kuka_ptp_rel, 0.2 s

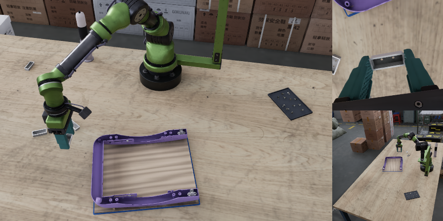R joints 6 41 -30 82 2 74 22, 451 -206 96, 1 2 -100, 99 12 2, 49. Camera 1114 230 961, -69 -13 -71, -18 98 0

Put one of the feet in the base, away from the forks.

PTP_REL {A1 -1.83, A2 -3.75, A3 1.53, A4 5.65, A5 -0.91, A6 -3.45, A7 -4.34}
GRIP(38.8)
